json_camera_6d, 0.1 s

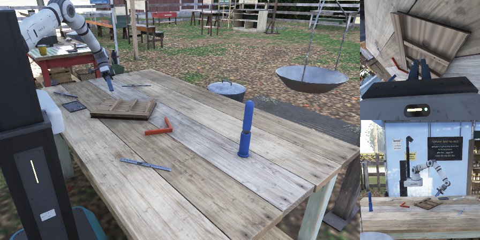R -397 -179 1451, 32 93 -16, -5 19 98, 6. Base. Camera 578, 0 -90 -44
{"arm": {"position": [-0.397, -0.179, 1.451], "rotation": [-0.945, 0.307, -0.109, -0.051, 0.189, 0.981], "gripper": 0.006}, "base": [0.000, 0.000, 0.000]}

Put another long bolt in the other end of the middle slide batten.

{"arm": {"position": [-0.372, -0.178, 1.451], "rotation": [-0.977, 0.166, -0.133, -0.107, 0.156, 0.982], "gripper": 0.000}, "base": [0.000, 0.000, 0.000]}
